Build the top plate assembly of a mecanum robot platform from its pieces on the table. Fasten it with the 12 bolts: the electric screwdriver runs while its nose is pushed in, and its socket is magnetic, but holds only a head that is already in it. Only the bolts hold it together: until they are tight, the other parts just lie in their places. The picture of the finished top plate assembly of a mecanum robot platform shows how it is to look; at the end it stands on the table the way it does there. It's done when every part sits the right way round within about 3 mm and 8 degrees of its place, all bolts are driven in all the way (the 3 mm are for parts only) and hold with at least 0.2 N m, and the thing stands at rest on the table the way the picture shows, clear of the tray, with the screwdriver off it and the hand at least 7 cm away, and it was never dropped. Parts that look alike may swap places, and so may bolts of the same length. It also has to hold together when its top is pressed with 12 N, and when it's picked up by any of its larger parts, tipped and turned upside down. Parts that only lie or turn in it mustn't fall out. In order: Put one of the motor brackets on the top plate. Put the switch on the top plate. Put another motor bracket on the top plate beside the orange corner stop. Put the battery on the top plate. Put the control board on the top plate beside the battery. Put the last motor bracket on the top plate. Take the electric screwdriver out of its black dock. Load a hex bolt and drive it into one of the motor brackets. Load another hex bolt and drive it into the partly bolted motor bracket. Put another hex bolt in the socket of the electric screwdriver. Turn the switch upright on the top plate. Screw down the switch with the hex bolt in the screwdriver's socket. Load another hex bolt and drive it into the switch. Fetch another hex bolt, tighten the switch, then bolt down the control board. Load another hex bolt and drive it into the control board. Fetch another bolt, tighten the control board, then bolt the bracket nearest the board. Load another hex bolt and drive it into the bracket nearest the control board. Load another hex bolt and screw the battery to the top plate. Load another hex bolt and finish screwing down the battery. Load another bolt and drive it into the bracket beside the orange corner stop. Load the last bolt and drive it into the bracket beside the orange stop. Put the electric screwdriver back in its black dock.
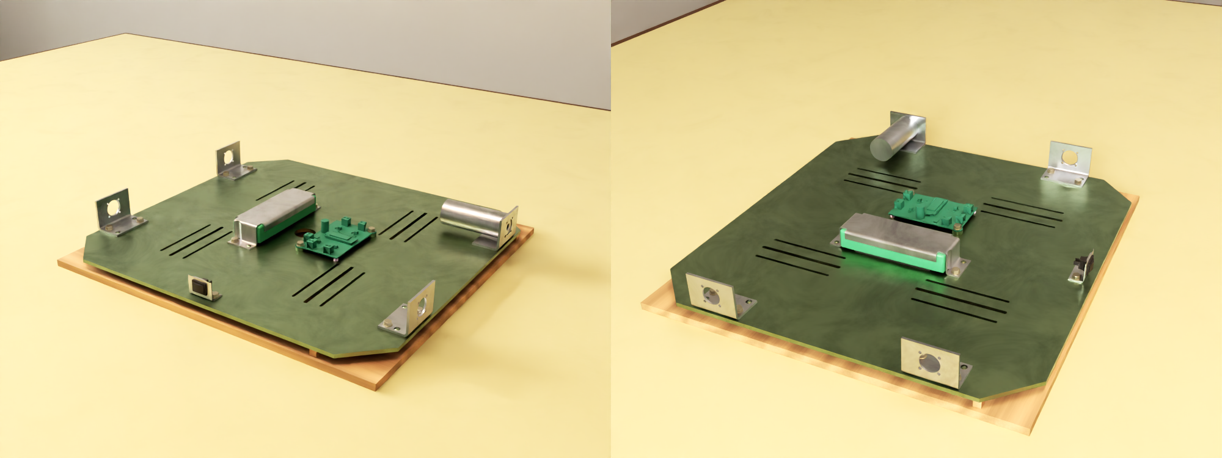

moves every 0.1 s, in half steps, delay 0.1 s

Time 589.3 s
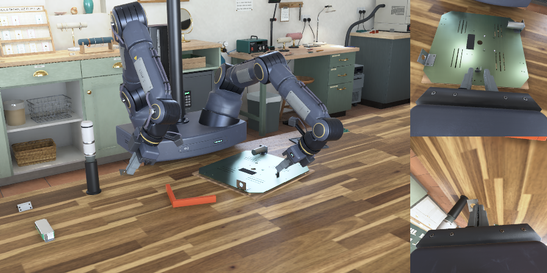C518 R437629567448583520534542416001e441521598 L556641595453571553574499567025e550563626

R532494512508468506500
R533496514508466506500
R533494514508466506500
R533494514508466506500
R533494514508468508500 L499486502
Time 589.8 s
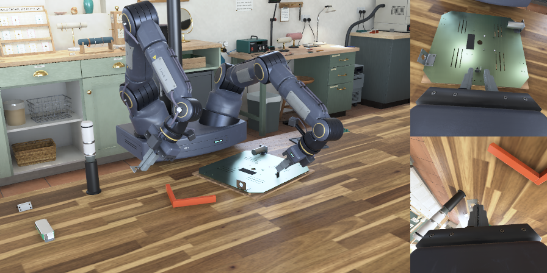C518 R447628570438578508556551435001e448520600 L556641595453571553574499567025e550563626

R535494514508466508500 L498474501500502500487
R532494512506466509500 L498466501495510503500
R532496512506466509500 L499462502489518507500
R534496512506466509500 L499464502488526509500
R536496511506466509500 L496472501487530512500
